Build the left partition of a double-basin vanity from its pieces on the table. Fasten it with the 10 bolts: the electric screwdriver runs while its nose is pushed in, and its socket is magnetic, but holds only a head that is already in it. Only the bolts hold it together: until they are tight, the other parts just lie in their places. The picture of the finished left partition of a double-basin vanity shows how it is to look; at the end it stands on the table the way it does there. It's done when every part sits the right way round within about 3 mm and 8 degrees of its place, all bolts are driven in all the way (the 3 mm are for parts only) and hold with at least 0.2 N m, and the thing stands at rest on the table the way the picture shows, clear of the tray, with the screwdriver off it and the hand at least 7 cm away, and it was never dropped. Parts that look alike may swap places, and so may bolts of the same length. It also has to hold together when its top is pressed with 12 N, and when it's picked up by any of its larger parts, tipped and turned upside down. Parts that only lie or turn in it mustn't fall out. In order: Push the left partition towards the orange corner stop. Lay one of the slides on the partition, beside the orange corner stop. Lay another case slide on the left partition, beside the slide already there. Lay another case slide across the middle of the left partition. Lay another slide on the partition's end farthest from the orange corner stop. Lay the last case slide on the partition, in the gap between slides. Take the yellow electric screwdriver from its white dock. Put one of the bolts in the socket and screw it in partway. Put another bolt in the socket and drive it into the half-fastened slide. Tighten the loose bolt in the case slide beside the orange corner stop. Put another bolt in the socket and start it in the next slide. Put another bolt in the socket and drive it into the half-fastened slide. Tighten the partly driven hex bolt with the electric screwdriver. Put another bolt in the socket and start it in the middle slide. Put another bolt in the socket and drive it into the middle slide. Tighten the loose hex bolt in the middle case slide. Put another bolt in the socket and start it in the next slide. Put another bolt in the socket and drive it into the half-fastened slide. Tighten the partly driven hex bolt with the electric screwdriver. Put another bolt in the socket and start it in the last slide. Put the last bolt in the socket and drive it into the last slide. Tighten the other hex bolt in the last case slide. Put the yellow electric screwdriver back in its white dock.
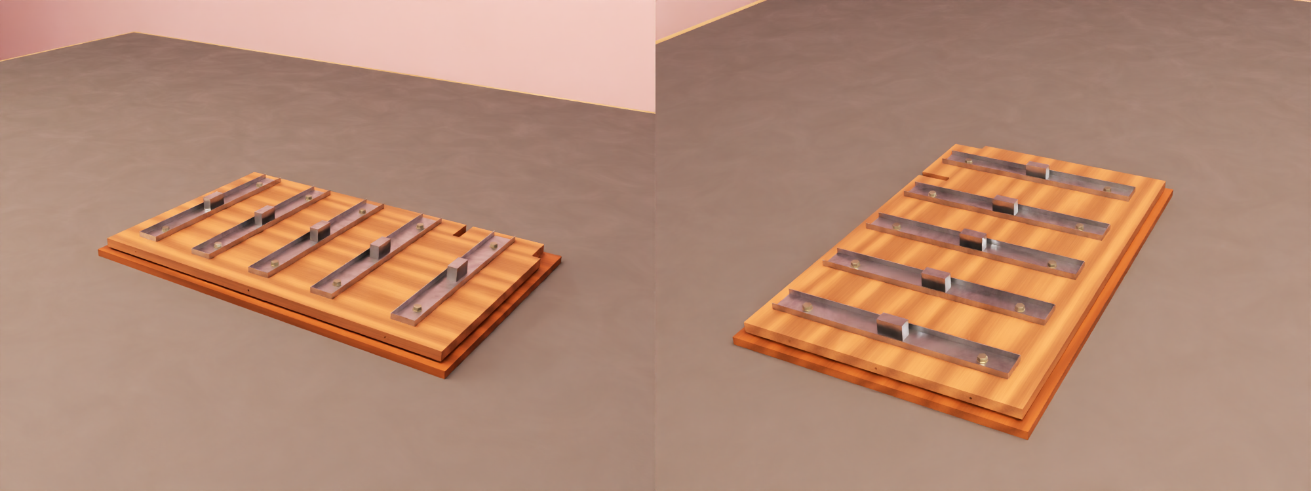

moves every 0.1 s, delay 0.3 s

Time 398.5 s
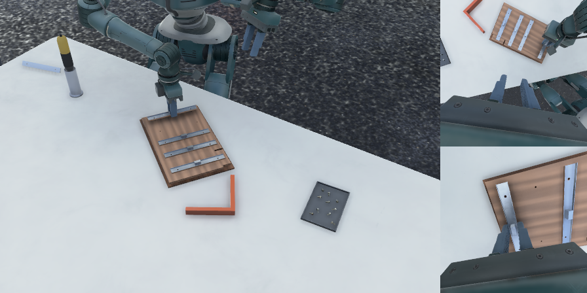C544 R463726528500600500538500407018e402657569 L523665522474595482445501584030e588647575

R501504501
R500504501
R499504500
R499504500
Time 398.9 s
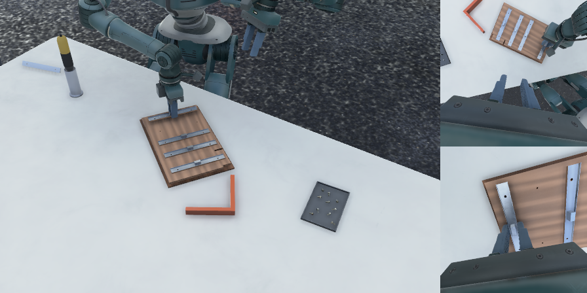C544 R463728528499600499538500407018e402657569 L523665522474595482445501584030e588647575

R500505500
R500505500
R500500500
hold
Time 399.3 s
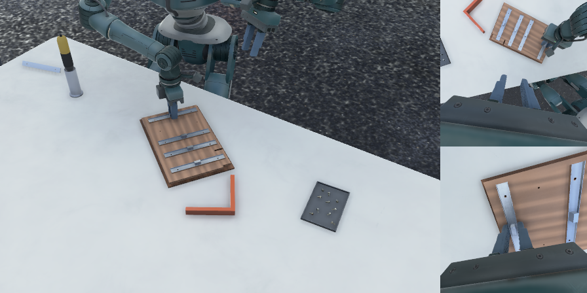C544 R463730528499600499538500407018e402658569 L523665522474595482445501584030e588647575

hold
hold
hold
hold
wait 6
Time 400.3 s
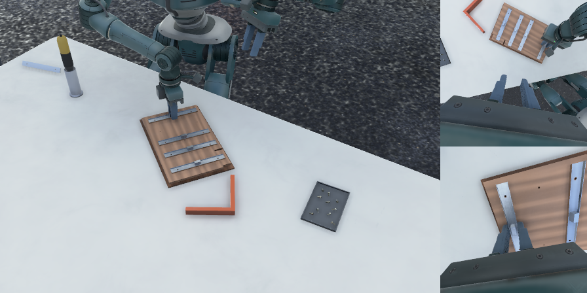C544 R463730528499600499538500407018e402658569 L523665522474595482445501584030e588647575

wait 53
R500500500500500500515
R500500500500500500512
hold
hold
hold
hold
hold
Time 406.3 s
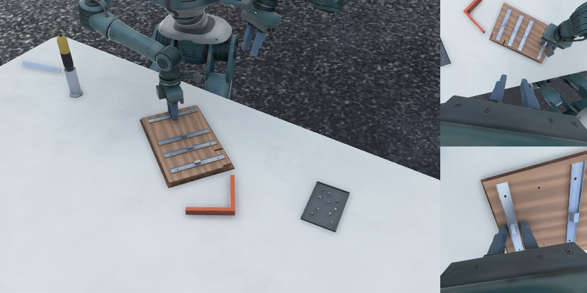C544 R463730528499600499538500407030e402658569 L523665522474595482445501584030e588647575

hold
hold
hold
hold
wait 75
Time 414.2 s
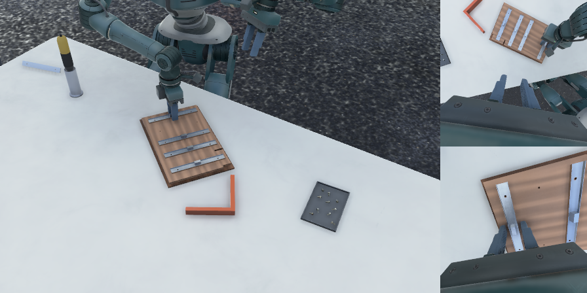C544 R463730528499600499538500407030e402658569 L523665522474595482445501584030e588647575

hold
hold
hold
hold
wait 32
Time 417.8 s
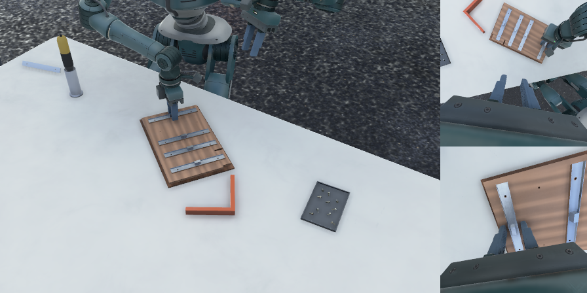C544 R463730528499600499538500407030e402658569 L523665522474595482445501584030e588647575

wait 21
R500498501500500500508
R500494501
R499486501
R496476502
R492466504500502500500
R488458508500503500500
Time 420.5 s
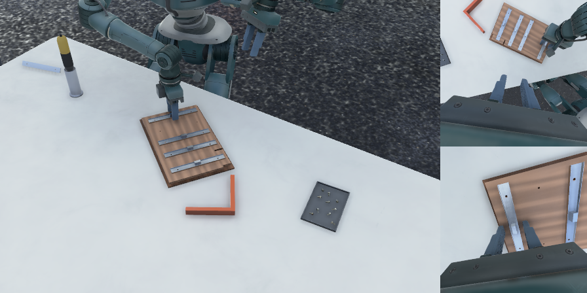C544 R463728529499600499538500407038e402658569 L523665522474595482445501584030e588647575

R485454511500504500500
R482453512500504500500
R481454512501505500500
R480454512501505500500
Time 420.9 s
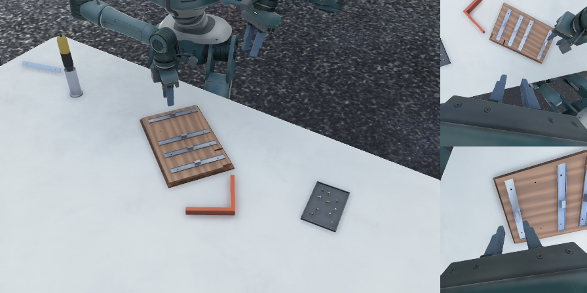C544 R459713531499600499535499406038e397651569 L523665522474595482445501584030e588647575

R479454513501505500500
R480454512500505500500
R479455512500505501500
R477457513501505501500
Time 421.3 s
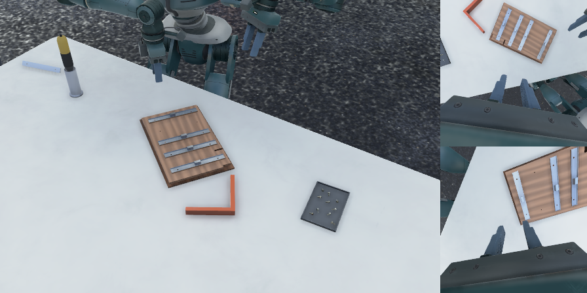C544 R451694536499600499529499404038e387640572 L523665522474595482445501584030e589647575

R471463516501505500500
R464472520501505500500
R457482523500505500500
R454490525500505500500
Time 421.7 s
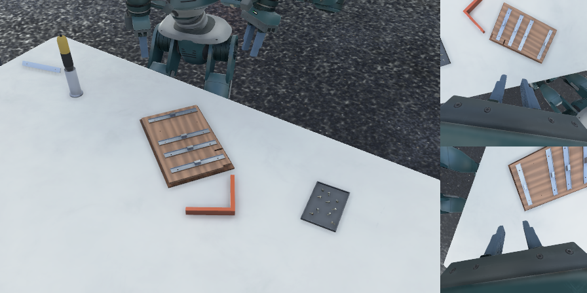C544 R442675541499600499522500402038e379631577 L523665522474595482445501584030e589647575

R454496525501505500500
R454499525501505500500
R454501526501505500500e465504538
R454501527501505500500
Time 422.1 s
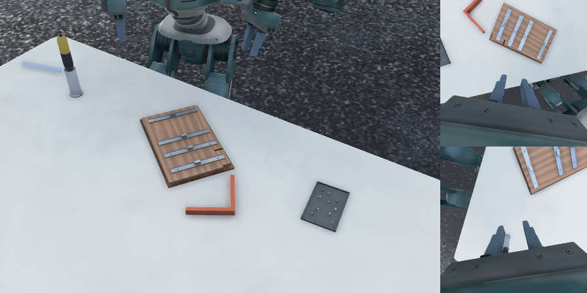C544 R424668551499600499515499401038e363628588 L523665522474595482445501584030e589647575

R455500526501505500500
R456501526500505500500
R456501526500505501500
R456500526501505501500
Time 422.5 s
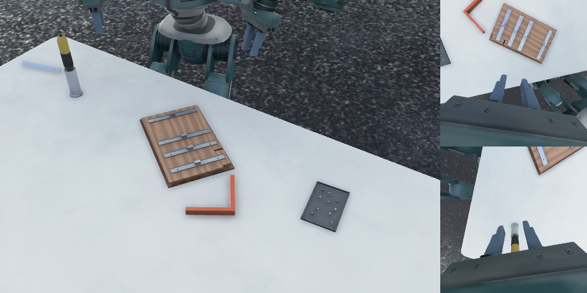C544 R405668562500600500507500400038e348630603 L523665522474595482445501584030e589646575

R455500526501504500500
R454501526501504500500
R453501526500505500500
R454501525500505501500
